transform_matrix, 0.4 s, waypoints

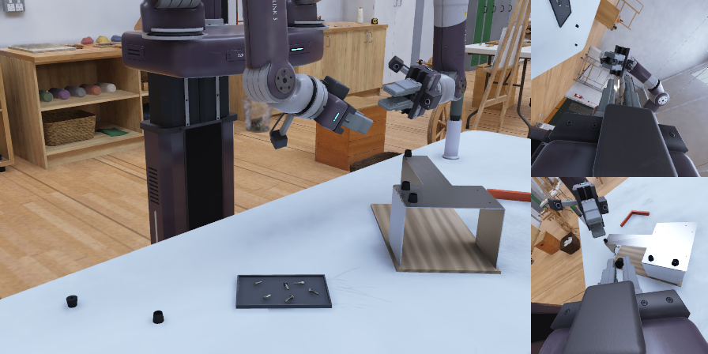R 424 -63 1001, 12 90 -41, 93 -25 -26, 15. L 419 38 1031, 1 -100 0, 35 1 94, 19. Base. Camera 1001 -878 1231, -67 67 -32, 71 71 1
right matrix: 0.338 0.933 0.122 0.424 0.352 -0.245 0.903 -0.063 0.873 -0.262 -0.411 1.001; gripper: 0.015
left matrix: 0.939 0.345 0.007 0.419 0.005 0.006 -1.000 0.038 -0.345 0.939 0.004 1.031; gripper: 0.019
base: 0.000 0.000 0.000

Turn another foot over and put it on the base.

right matrix: 0.341 0.940 -0.005 0.418 0.030 -0.006 1.000 -0.013 0.940 -0.341 -0.030 1.027; gripper: 0.000
left matrix: 0.939 0.345 0.006 0.419 0.004 0.007 -1.000 0.038 -0.345 0.939 0.005 1.031
base: 0.000 0.000 -0.001
